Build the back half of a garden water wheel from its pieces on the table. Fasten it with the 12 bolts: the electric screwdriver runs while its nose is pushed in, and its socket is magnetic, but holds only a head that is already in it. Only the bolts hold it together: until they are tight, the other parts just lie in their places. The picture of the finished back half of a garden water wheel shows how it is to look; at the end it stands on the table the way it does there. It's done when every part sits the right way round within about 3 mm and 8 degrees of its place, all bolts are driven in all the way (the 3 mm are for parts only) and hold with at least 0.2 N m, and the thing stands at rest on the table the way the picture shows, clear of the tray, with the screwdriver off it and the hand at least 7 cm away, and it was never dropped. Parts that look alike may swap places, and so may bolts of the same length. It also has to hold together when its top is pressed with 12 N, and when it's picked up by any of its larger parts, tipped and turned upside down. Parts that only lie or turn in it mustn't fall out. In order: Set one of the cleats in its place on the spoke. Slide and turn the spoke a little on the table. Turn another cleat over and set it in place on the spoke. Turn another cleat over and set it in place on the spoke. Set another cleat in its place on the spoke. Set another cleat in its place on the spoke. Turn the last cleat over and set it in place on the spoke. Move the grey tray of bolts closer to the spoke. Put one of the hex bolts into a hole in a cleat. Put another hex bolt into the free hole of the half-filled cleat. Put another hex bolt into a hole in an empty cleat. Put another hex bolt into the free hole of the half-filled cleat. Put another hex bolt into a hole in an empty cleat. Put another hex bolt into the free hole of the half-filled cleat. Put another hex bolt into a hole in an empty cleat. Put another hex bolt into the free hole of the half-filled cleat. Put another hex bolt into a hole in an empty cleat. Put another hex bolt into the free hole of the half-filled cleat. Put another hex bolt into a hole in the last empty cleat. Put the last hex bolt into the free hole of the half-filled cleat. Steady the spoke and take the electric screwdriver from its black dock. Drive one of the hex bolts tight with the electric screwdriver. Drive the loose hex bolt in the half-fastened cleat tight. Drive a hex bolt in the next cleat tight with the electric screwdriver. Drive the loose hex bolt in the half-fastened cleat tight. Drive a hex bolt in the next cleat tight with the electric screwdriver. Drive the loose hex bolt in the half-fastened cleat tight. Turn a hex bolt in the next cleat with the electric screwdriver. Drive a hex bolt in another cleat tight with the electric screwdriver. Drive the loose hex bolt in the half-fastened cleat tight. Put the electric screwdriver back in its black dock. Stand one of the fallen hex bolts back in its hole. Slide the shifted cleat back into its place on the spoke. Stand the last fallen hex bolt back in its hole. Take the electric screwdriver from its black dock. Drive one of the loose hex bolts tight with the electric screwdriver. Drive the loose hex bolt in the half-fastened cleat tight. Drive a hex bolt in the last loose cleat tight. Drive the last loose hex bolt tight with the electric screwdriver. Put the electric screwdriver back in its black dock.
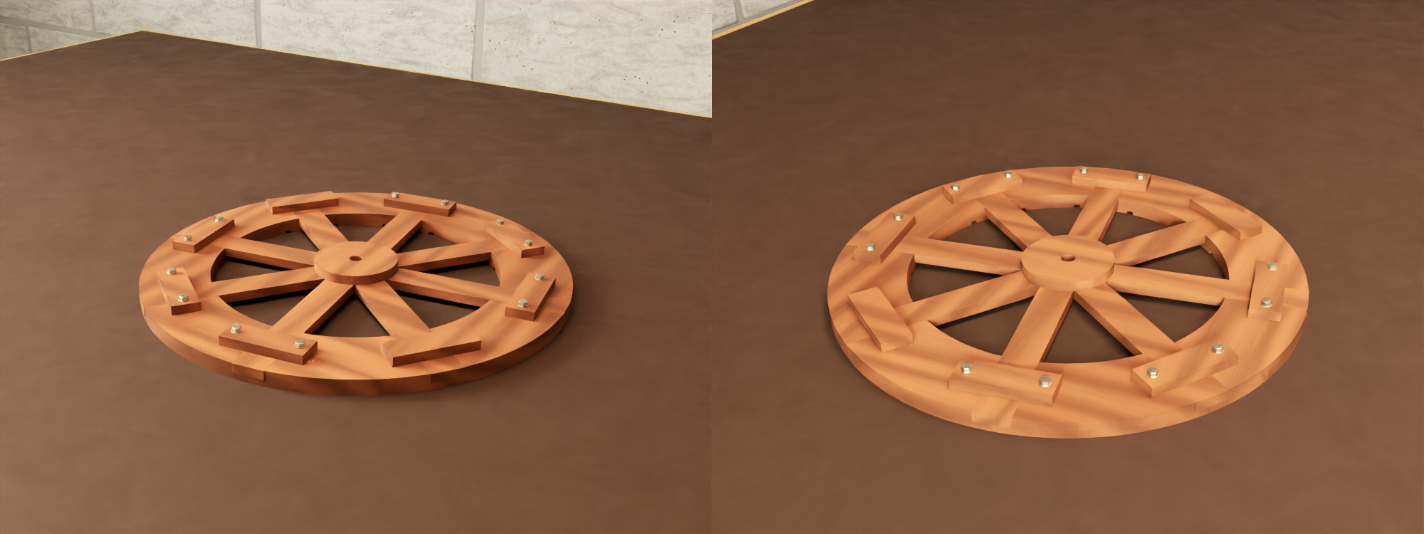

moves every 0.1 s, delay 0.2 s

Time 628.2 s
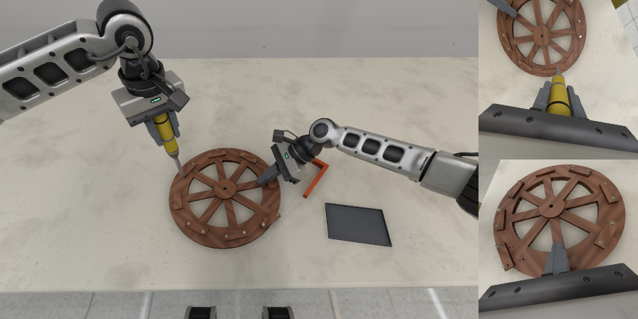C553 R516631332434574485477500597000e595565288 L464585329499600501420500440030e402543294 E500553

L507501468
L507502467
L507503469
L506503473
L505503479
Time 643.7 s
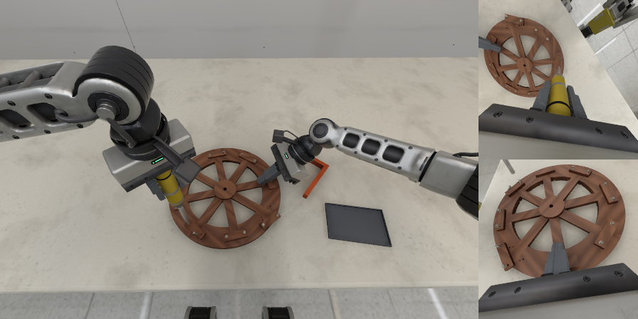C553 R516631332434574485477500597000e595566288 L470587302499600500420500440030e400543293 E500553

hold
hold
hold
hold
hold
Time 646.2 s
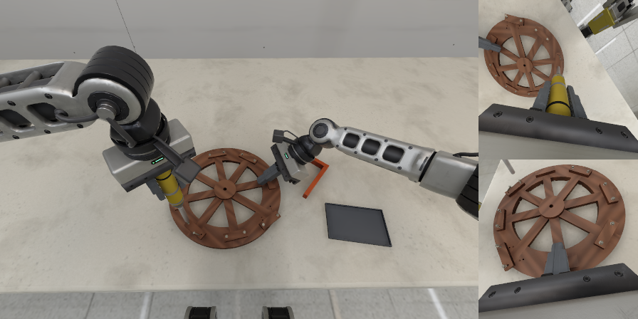C553 R516631332434574485477500597000e595566288 L470587302499600500420500440030e400543293 E500553

hold
hold
hold
hold
hold
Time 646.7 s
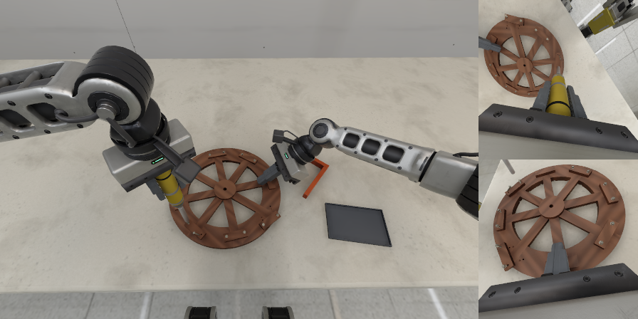C553 R516631332434574485477500597000e595566288 L470587302499600500420500440030e400543293 E500553

hold
hold
hold
hold
hold
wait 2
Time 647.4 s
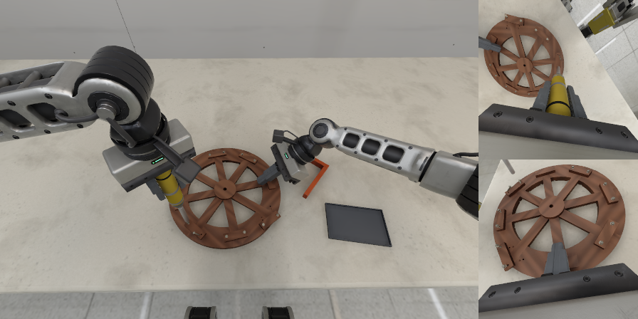C553 R516631332434574485477500597000e595566288 L470587302499600500420500440030e400543293 E500553

hold
hold
hold
hold
hold
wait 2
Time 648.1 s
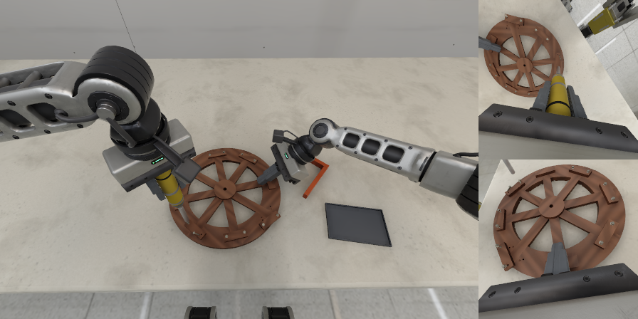C553 R516631332434574485477500597000e595566288 L470587302499600500420500440030e400543293 E500553

hold
hold
hold
hold
hold
hold
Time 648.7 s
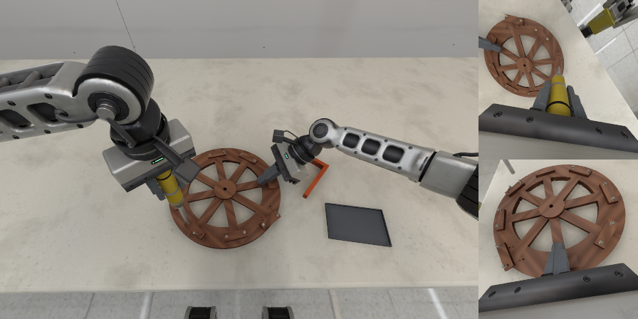C553 R516631332434574485477500597000e595566288 L470587302499600500420500440030e400543293 E500553

R500509498
hold
hold
R501510497
hold
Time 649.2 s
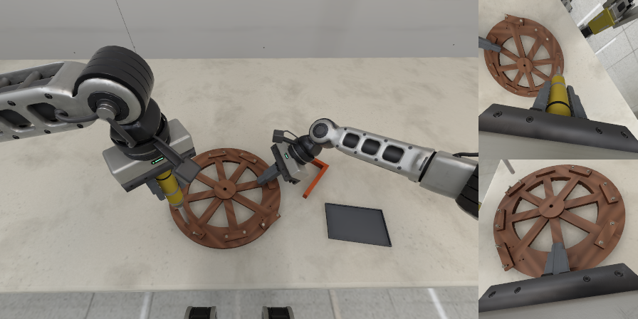C553 R516631332434574485477500597000e595566288 L470587302499600500420500440030e400543293 E500553

R501511497
hold
hold
L500499501
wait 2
L502499500
L505499499
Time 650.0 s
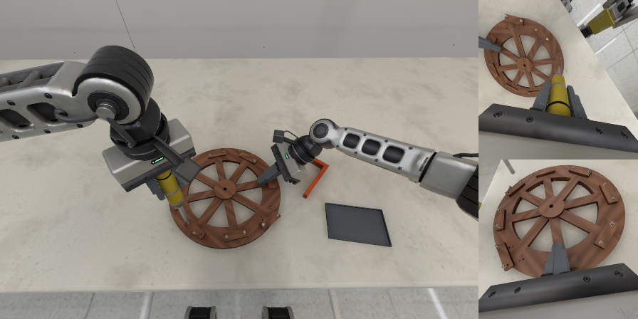C553 R516631332434573485477499597000e595566288 L470587302499600500420500440030e400543293 E500553

L510499498
L515499496
L519499494
L522499493
L524499493e523496515
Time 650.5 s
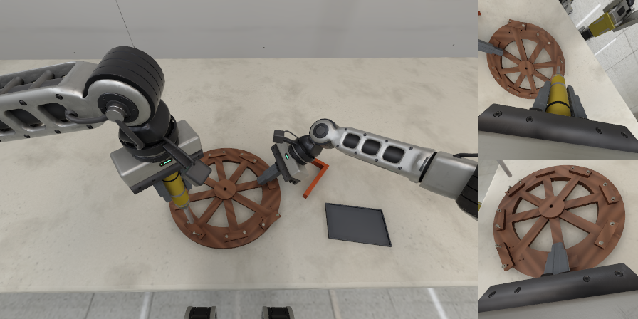C553 R516631332434573485477499597000e595566288 L477586299499600500420500440030e406544297 E500553

L524498493e523489515
L522499493
L520500493
L517501495
L514500496
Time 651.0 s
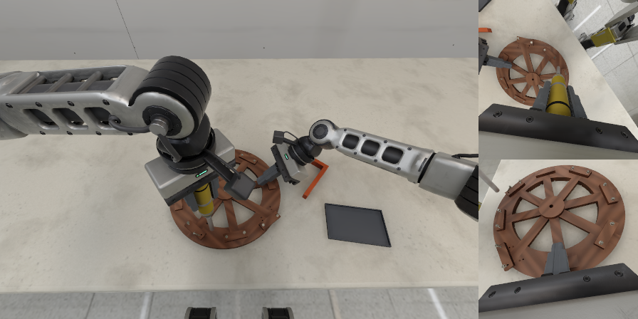C553 R516631332434573485477499597000e595566288 L488587295499600500420500440030e419543304 E500553

L509500497
L506499499
L503499500
hold
hold
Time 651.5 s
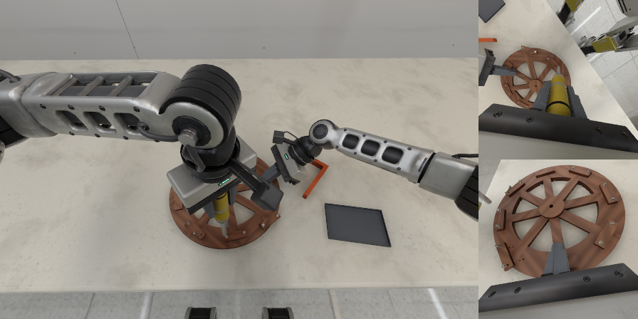C553 R516631332434573485477499597000e595566288 L494587293499600500420500440030e424543306 E500553

L500500501
hold
hold
hold
hold
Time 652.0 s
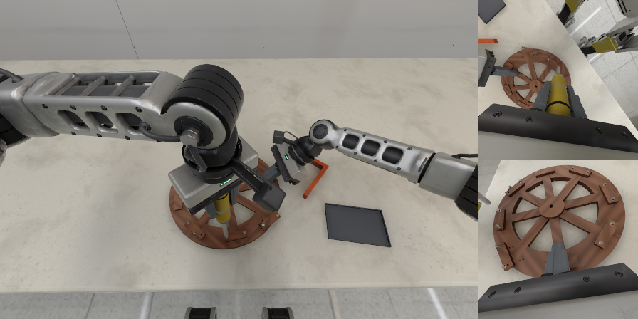C553 R516631332434573485477499597000e595566288 L494587293499600500420500440030e424543306 E500553

hold
hold
hold
hold
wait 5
L500500501
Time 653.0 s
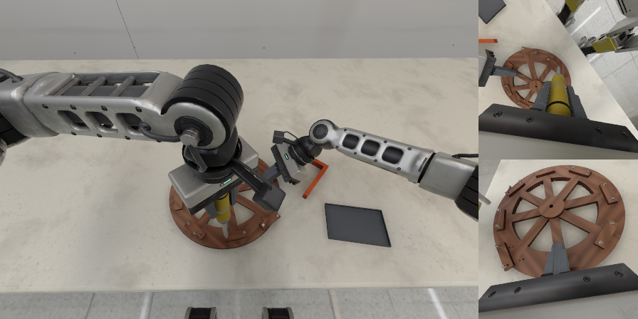C553 R516631332434573485477499597000e595566288 L494587293499600500420500440030e424543306 E500553

L500503501
L500505501
L500505502
L500505502
L500506502
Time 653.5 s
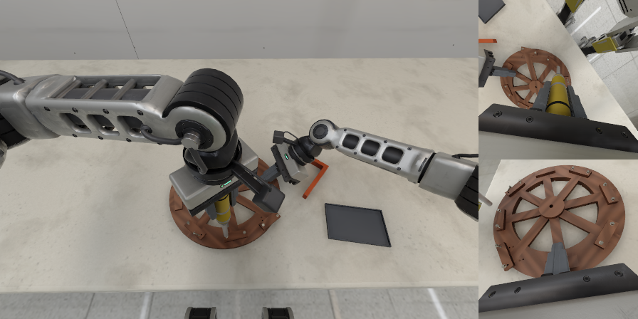C553 R516631332434573485477499597000e595566288 L494589293499600500420500440030e424544306 E500553

L501506501
L501506501
L500505501
L500504501
L500504501
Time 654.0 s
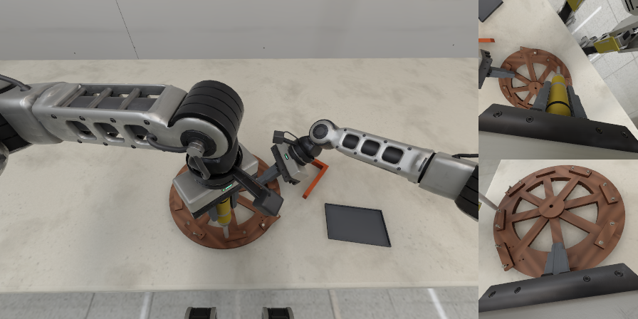C553 R516631332434573485477499597000e595566288 L494592294499600500420500440030e424546305 E500553

L500505500
L500506500
L500507501
L500508501
L500508501
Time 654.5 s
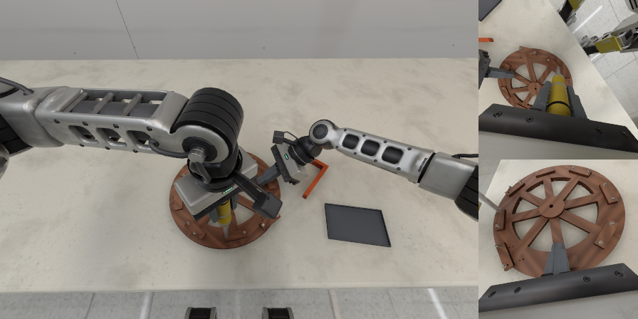C553 R516631332434573485477499597000e595566288 L494594294499600501420500440030e423547305 E500553

L500508501
hold
L500509501
hold
hold
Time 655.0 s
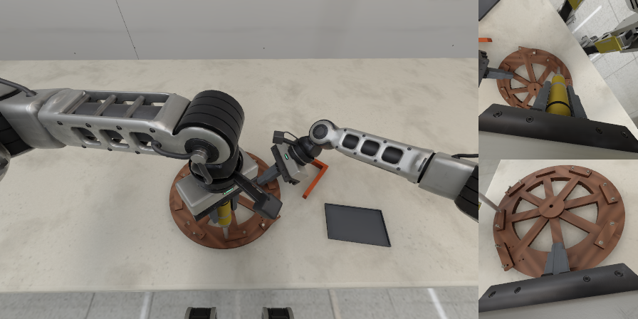C553 R516632332434573485477499597000e595566288 L494594294499600500420499440030e424547305 E500553

hold
hold
L500509501
hold
hold
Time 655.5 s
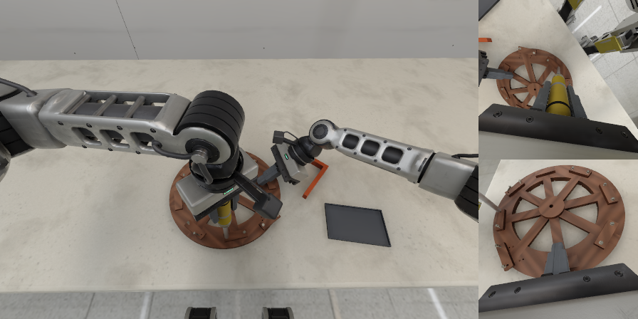C553 R516631332434574485477499597000e595566288 L494594294499600500420499440030e424547305 E500553

L499509501
hold
L499509500
L500509500
hold
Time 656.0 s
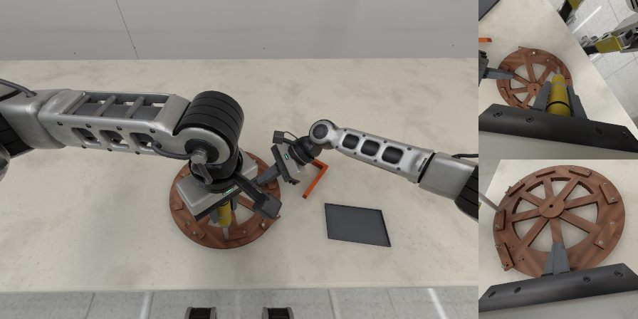C553 R516631332434574485477499597000e595566288 L494594294499600501420500440030e423547305 E500553

L500509501
hold
hold
L499509501
hold
